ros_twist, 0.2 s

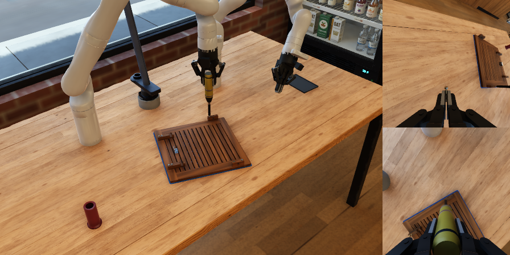R 294 115 974, 0 2 -100, 80 60 1, 33. L 401 424 861, 22 -59 -77, -32 -79 52, 2. Camera 1337 -752 1770, -64 47 -61, 62 79 -4

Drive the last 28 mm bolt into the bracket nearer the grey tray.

right_twist: {linear: {x: 0.000, y: 0.000, z: 0.000}, angular: {x: 0.00, y: 0.00, z: 0.00}}
right_gripper: {position: 0.023}
left_twist: {linear: {x: 0.007, y: -0.076, z: 0.002}, angular: {x: -0.08, y: -0.46, z: -0.45}}
left_gripper: {position: 0.000}
